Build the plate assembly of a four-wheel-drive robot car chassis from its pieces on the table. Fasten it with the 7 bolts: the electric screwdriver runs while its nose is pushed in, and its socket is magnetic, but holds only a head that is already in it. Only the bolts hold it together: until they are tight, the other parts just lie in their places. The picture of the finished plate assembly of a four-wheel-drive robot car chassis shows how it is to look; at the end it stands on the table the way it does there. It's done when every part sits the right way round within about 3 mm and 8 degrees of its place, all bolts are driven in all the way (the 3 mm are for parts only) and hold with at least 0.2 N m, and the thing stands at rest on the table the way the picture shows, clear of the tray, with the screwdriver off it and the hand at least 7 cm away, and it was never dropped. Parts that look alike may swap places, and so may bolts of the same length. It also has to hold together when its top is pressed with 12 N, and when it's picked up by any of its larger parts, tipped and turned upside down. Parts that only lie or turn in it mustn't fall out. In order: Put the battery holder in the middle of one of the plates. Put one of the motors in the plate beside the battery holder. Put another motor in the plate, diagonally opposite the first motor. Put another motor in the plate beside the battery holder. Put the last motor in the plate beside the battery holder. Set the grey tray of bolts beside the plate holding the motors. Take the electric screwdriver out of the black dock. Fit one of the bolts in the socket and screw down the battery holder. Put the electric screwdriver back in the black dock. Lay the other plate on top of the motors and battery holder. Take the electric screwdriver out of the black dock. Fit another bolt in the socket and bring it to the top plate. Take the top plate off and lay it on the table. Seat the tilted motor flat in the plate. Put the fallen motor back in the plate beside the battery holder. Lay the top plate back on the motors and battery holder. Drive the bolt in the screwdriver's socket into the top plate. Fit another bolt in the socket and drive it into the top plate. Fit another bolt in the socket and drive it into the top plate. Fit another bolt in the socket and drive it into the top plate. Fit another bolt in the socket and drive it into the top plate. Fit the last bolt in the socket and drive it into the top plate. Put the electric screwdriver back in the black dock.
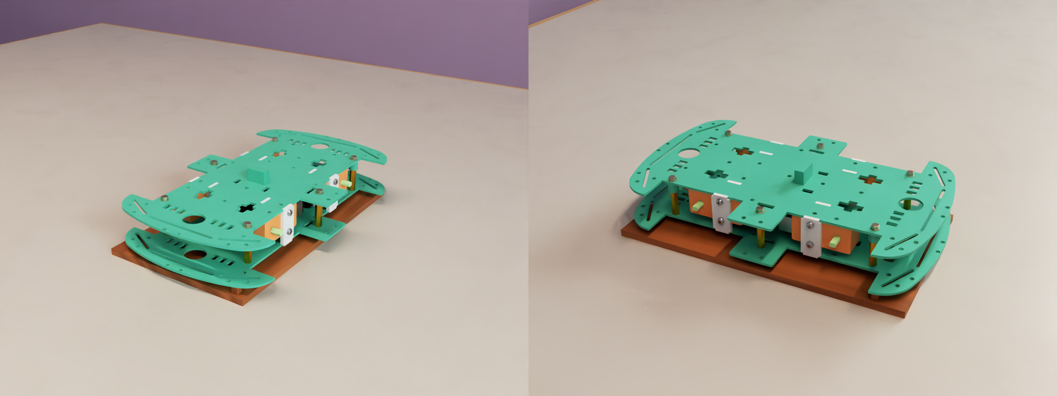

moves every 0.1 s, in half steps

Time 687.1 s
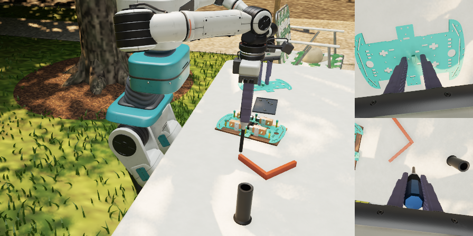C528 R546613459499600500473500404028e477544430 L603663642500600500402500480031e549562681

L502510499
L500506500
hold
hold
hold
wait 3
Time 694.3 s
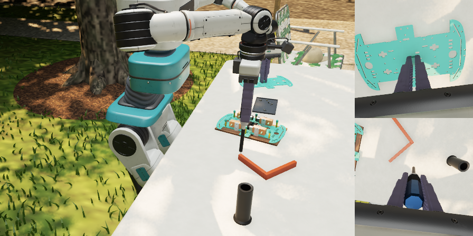C528 R546613459499600500473500404028e477543430 L603658640500600500402500483007e548561681

L484454449500514500500
L477460434500516500500
L471466426500518500500
L471470421500518500500
L471474419498516501500
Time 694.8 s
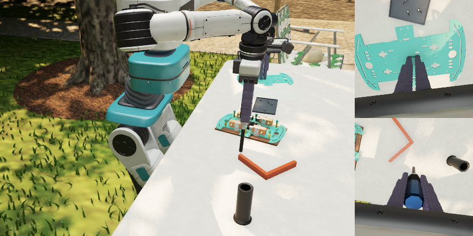C528 R546613459499600500473500404028e477543430 L596648621501600501400501498007e553558678

L473478417498516501500e537482462
L474480419498514501500
L473482417500514500500
L469488415500514500500
L471490414498514501500
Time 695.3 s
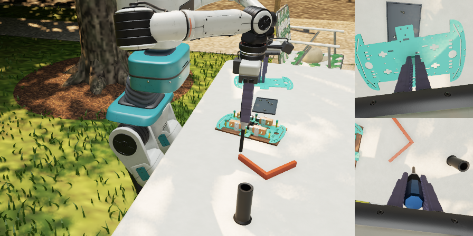C528 R546613459499600500473500404028e477543430 L589642598500600501401500512007e564554665

L470490417498514501500e537486438
L470490417498514501500
L470490417498514501500
L471492414498514501500
L473494413499514498500
